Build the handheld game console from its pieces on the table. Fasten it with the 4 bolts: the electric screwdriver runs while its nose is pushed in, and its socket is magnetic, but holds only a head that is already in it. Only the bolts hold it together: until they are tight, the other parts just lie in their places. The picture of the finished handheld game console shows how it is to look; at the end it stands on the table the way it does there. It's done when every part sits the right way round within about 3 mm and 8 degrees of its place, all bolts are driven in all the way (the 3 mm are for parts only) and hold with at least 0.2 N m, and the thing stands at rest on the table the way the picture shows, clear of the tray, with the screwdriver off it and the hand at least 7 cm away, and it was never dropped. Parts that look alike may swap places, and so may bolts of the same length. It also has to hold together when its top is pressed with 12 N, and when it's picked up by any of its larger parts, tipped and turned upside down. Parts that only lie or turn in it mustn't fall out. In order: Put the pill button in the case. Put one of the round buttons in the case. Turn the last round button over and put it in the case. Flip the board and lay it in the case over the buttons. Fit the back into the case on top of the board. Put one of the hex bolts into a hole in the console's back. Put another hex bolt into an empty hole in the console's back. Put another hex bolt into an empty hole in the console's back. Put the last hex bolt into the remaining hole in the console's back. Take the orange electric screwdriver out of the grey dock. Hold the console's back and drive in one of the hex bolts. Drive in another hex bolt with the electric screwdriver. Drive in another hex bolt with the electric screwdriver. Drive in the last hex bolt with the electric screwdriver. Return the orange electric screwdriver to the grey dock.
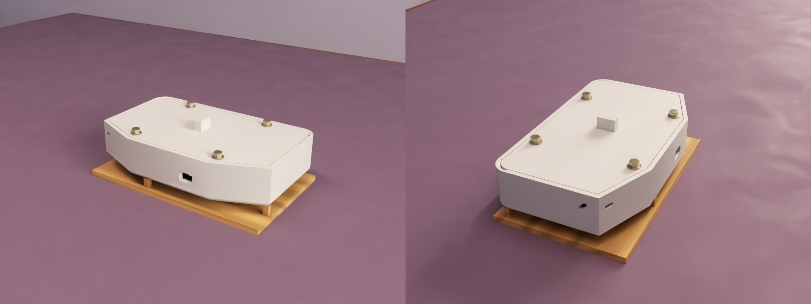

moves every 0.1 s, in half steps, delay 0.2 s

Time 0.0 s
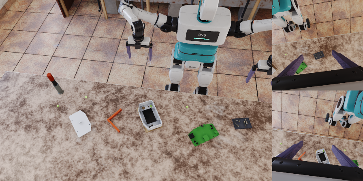C558 R486773484500600500599500483128e463725552 L665778432500600500599500483128e708716494

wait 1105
B500500499
R497500504 L496500497 B500500494
R493500510500502500500 L488500492500502500500 B500500486
R489500518500506500500 L479500488500506500500 B500500478
R486500526500508500500 L474500486500508500500 B500500470
R487500528500506500500 L470500488500506500500 B500500462
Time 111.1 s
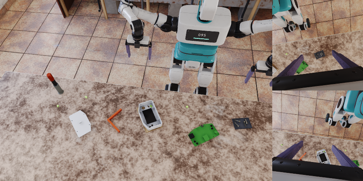C558 R484773488500600500598500479128e462728559 L660778429500600500598500479128e704715487

R487500528500506500500 L468500488500506500500 B500500455
R488502527500506500500 L470498488500506500500 B500500449
R490502527502506499500 L473500490500506500500 B500500443
R491500524503506501500 L474500492498506501500 B500500437
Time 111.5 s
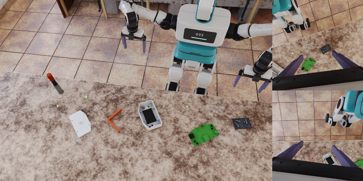C558 R475773509500600500593500462128e463736580 L637778419500600501593500462128e689712470

R495498522503506501500e501512513 L476500496498506501500 B500500432
R497500521500504500500e508502518 L477500498500506500500 B500500428
R499500521500504500500e511496519 L479500499500504500500 B500500425
R499500516e511494515 L484500499 B500500422
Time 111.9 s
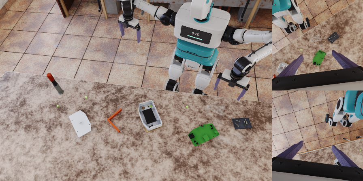C558 R469773539500600500581500441128e473740610 L605778413500600501580500440128e665711451

R501500513503502501500 L487500500498502501500 B500500420
R503510512507502497500e506494504 L490500502 B500500419
R505516511506502495500 L495500503500502500500 B500500420
R503510505503502496500 B500500420
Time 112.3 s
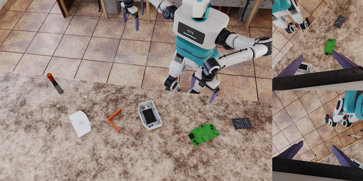C558 R471774573500600501562500422128e494740640 L568778415500600500562500421128e636711436

R499498498500500500500 B500500422
R496488495498498505500 L504500498 B500500424
R494484492496498506500 L508500494501498502500 B500500427
R495492489e494494496 L510500493 B500500431
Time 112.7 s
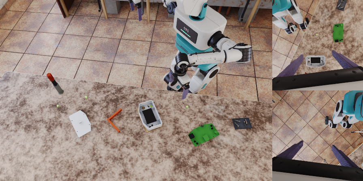C558 R481775603503600501541500409128e519740662 L536778426501600500540500408128e607711430

R494498487500498500500e486498493 L513500494500496500500 B500500436
R491500486502496499500e485496492 L515500491 B500500441
R489500485502496499500 L518500487500496500500 B500500447
R487500482500494500500e490480493 L519498484501494502500 B500500454
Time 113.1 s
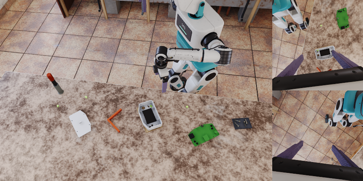C558 R493773624500600500522500403128e540739674 L513778440501600501522500403128e586712428

R486500480500494500500 L521500484500494500500 B500500461
R484500479500494500500e489478490 L520502482498494501500 B500500468
R481500478501494502500 L522502481500494500500 B500500476
R481500478500494500500 L525498477500494500500 B500500484
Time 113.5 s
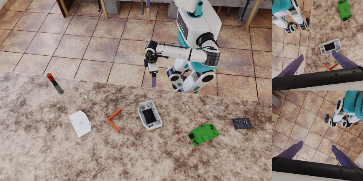C558 R500773634501600501513500401128e554733678 L503778448500600500513500401128e575712428

R480498476500494500500 L527500477500494500500 B500500492
R480500476498492501500 L523500478500492500500
R484500479498494501500 L520500482
R488500488 L515500489500496500500
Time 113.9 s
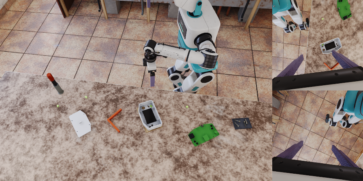C558 R500773632501600501514501401128e556727675 L504778447500600500514500401128e578715425

R496500495501498502500 L506500495
R498500496 L503500496
hold
L500500500
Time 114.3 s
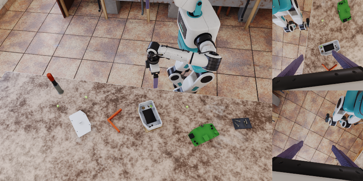C558 R497774630500600501517501401128e555724674 L507778445500600500516500401128e580716424

hold
hold
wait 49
B502500500
B510500500
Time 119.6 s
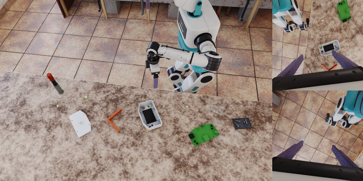C558 R497773630500600501517501401128e555724674 L507778445500600500516500401128e580716424

B522500500
B534500500
B544500500
B552500501
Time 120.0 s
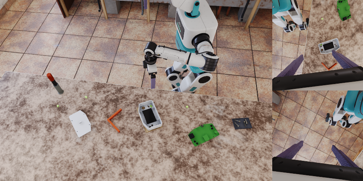C558 R489773628500600500517501401128e546725673 L499778443499600500516500401128e571716422

B558500501
B561500500
B563500500
B563500500
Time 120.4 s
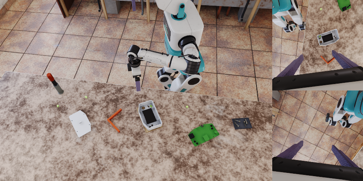C558 R464773624500600501517501401128e521724669 L474778439500600500516500401128e547716418

B559500500
B554500501
B546500501
B537500500
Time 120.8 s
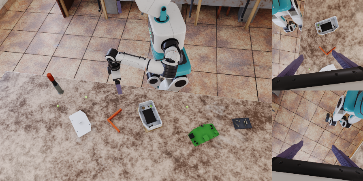C558 R437774620500600501517500401128e495724664 L447778434500600500517500401128e520716414

B527500500
B515500500
B505500501
R501498497 L507498497 B500500506
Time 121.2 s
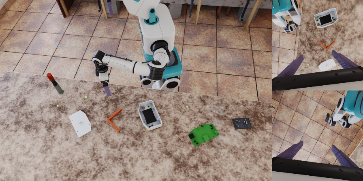C558 R424774617500600501517500401128e482724662 L435779432500600500517500401128e508716412

R496498491500498500500 L512498492500498500500 B500500513
R487500482500494500500 L517502485500494500500 B503500521
R483502477500494500500 L522502481500494500500 B505500529
R482500475500494500500 L525500482500494500500 B505500536
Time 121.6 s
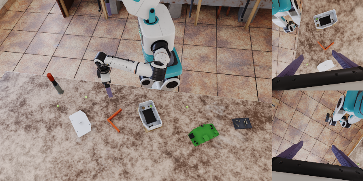C558 R420773612500600500523500403128e476722659 L441778427500600500522500403128e515717410

R485500476500494500500 L527500483500494500500 B505500543
R486500475500494500500 L526500484500494500500 B506500549
R486500475498494501500 L525500486500494500500 B507501555
R487500477499494503500 L524500489499494498500 B508501561
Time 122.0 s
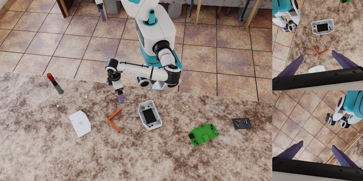C558 R406773591501600501540501408128e455717646 L460778414499600500539500408128e535721408

R493500479501494502500 L524500491499494498500 B508500566
R493500481500494500500 L521500493500494500500 B509500570
R494500483 L518500496 B509501574
R497500484498498501500 L518500496501498497500 B509501577
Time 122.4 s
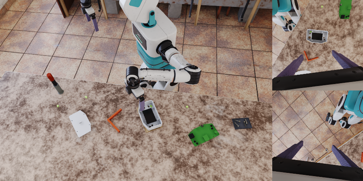C558 R393774561500600501561501421128e429714625 L488778402499600500561500421128e562724411

R500498487498496501500 L516502497501496497500 B509501579
R500500491 L511500499 B510501580
R498500492 L507500501500498500500 B510500581
L505500502 B510500581
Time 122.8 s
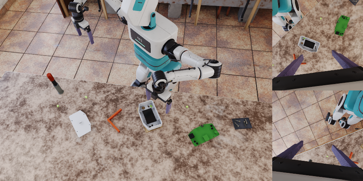C558 R387773524500600500580500440128e406713596 L521778396500600500579500439128e589727424

B510501580
R501500502 L500498500 B510501578
R499500503 L496500497 B509501576
R498500505 L492500497499502498500e495498494 B509501574
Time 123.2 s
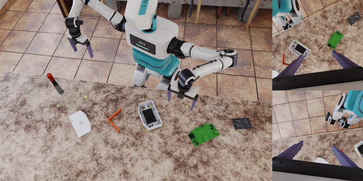C558 R390773489500600500592500461128e391713564 L552778399499600500592501461128e612727443

R498500510500502500500 L492500497 B508500570
R494500511 L489500494500502500500 B508500565
R492500515500504500500 L484498494500504500500 B507500560
R492502515 L483500492500506500500 B507501555
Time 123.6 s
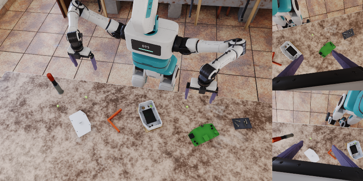C558 R399773462500600501598500481128e384714535 L576778406500600500598500481128e625726462

R491500518498504501500 L483500488500504500500 B506501549
R489498518498506501500 L482500486500504500500 B505500543
R485500520500506500500 L478500486500506500500 B504500536
R483502521500506500500 L475498485500506500500 B504500528
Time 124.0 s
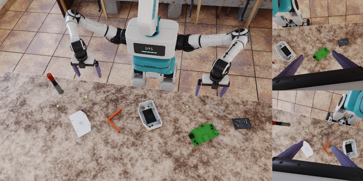C558 R407773447499600500600501493128e382716517 L590778413500600500600500493128e630723476

R483502521500506500500 L476500482500506500500 B503500520
R482500524500506500500 L475500481500506500500 B502500513
R481500525500506500500 L474498481500506500500
R482500524502506499500 L475500483500506500500
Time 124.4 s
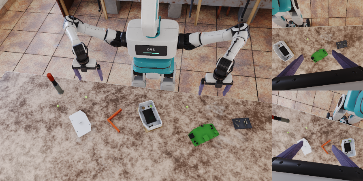C558 R408774443499600500600501495128e379720511 L592778413500600500600500495128e629719478

R486500518502506499500 L480502485500506500500
R493500510 L489500492
R498500505 L496500497
hold
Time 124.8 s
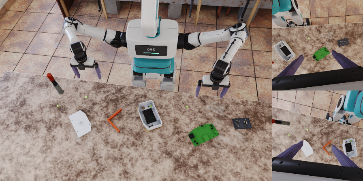C558 R405774447500600500600500491128e377724514 L587778410500600500600500491128e626716475

hold
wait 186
R498500501500502500500
R495502503500506500500
R490504502499512498500
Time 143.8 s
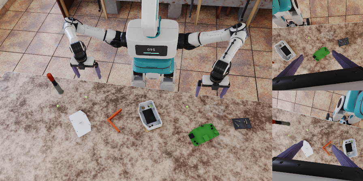C558 R405773447500600500600500491128e377724514 L587778410500600500600500491128e626716475

R486506504499516498500e497506512
R485508505498518496500
R483510506498522496500e496512520
R478512506498528496500
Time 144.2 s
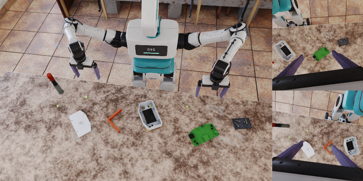C558 R403774448501600500598499482128e376727517 L587778410500600500600500491128e626716475

R479514507498530496500e494516520
R479518507499532494500e495516522
R479520507499536494500e494522520
R480524505500538491500e491528519
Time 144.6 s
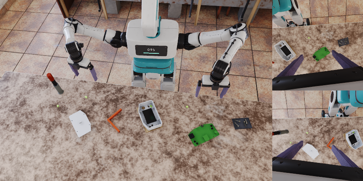C558 R399777450504600497592495461128e375730521 L587778410500600500600500491128e626716475

R483528506500538491500
R486532504502538490500e492534515
R489534501504540489500
R493536499504540489500e493534508
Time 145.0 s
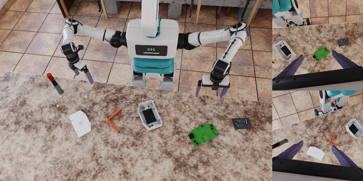C558 R395783451511599495576489436128e373738525 L587778410500600500600500491128e626716475

R500538496504538489500e490546502
R505538491506538489500e491542495
R510538489508538488500e493540490
R514538487508536489500e493538485
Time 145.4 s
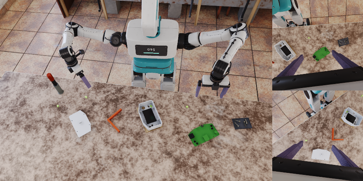C558 R394791450518598494552485416128e371746526 L587778410500600500600500491128e626716475

R518538483509534491500e493536481
R521534479510532493500
R523534478510530493500
R525530477509530496500
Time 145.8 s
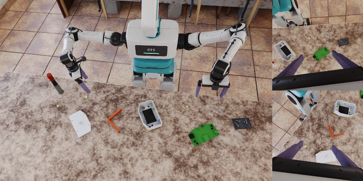C558 R398800446524597494525488404128e370754521 L587778410500600500600500491128e626717475

R525526477511528499500e498518468
R527522477509526500500e499510465
R525522477510526502500e501502469 Le500502500
R519518480509526505500
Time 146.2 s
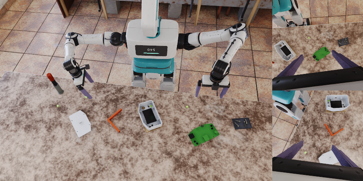C558 R403806441525597497503496400128e369758514 L587778410500600500600500491128e626715475

R519508474511530508500e502488462
R517508475511532510500 Le498498501
R510510480507526510500e504482470
R504508485505522511500e503472479 Le500506500
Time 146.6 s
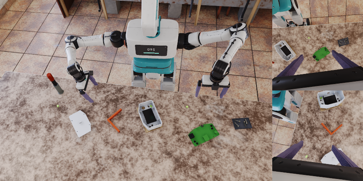C558 R407809436521598499484502401128e370758506 L587778410500600500600500491128e626715475

R500502487503520512500
R497500488503522512500e504478480
R495498489503520512500 Le498498501
R495502494502518510500e505478487
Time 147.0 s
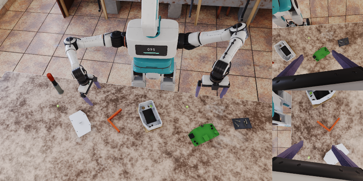C558 R408811433512599500467504406128e371753502 L587778410500600500600500491128e626715475

R492500493502516510500
R492496493500514509500e504476494
R492502497501512506500
R494496496499510507500
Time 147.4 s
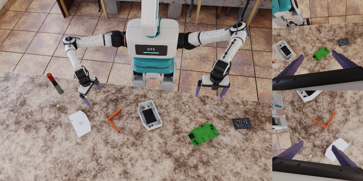C558 R406811431505600501454503411128e371749499 L587778410500600500600500491128e626716475

R495498498501506506500e503488496
R495500498499504503500
hold
R500500500500500500500
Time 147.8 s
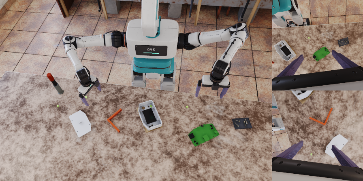C558 R405811430500600500448500414128e372747498 L587779410500600500600500491128e626716475

R500500500
hold
hold
hold
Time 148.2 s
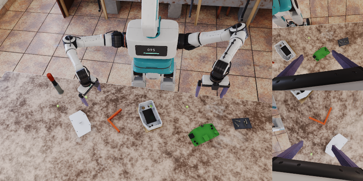C558 R405811430500600500448500415128e372747498 L587778410500600500600500491128e626716475

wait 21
R495500504500500500487
R488500512
R476508524500500500460
R459520541500500500462
R448536550500500500460
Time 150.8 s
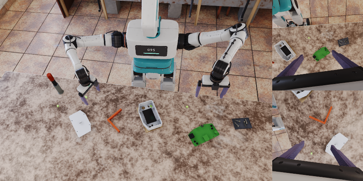C558 R402812433500600500448500415097e371749502 L587778410500600500600500491128e626716475

R446550554500500500462
R448560553501500502464
R448566550
R449572548
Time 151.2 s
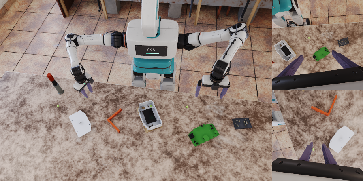C558 R390822445500600500448500415023e369759517 L587778410500600500600500491128e626716475

R453574546500498500500
R458574542
R463576535
R473566523501500502503
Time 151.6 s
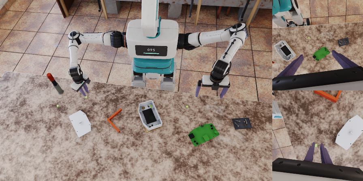C558 R380838455500600500449500414024e371765530 L587778410500600500600500491128e626716475

R485546516
R493524508500500500500
R496508502
R500502500500500500495
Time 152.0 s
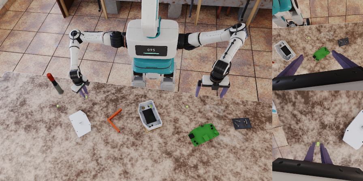C558 R376849459500600500449500414027e372765532 L587778410500600500600500491128e626716475

hold
hold
R500500500500500500506
hold
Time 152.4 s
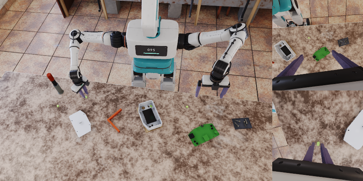C558 R376849459500600500449500414022e372765532 L587778410500600500600500491128e626716475

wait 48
R502504499
R501508497
R499514498
R499522498
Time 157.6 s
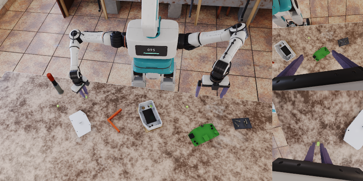C558 R376850459500600500449500414023e371765531 L587778410500600500600500491128e626716475

R499522498498500501500e498490492
R499516498
R500510500
R500506500
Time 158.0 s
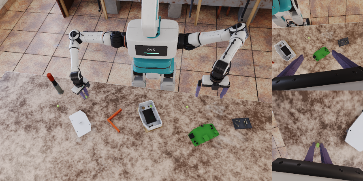C558 R376854458500600500449500414023e371763530 L587778410500600500600500491128e626716475

hold
hold
hold
hold
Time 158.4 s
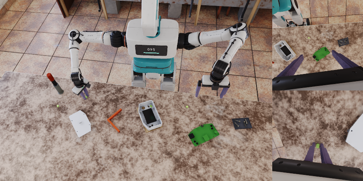C558 R376855458499600500449499414023e371763530 L587778410500600500600500491128e626716475

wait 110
R499500498500500500478
hold
R500500500
hold
hold
hold
